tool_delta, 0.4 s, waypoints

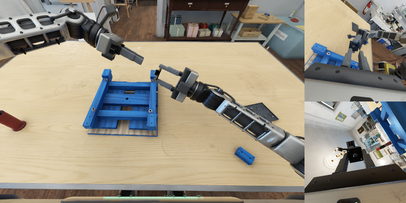R 27 274 341, -89 -22 39, -37 86 -35, 41. L -43 227 357, 88 45 -16, 2 -37 -93, 21. Base. Head 0 52. Camera 458, 0 79 61, 100 0 0

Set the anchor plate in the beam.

R498493523513496503459 L500500500500500500500
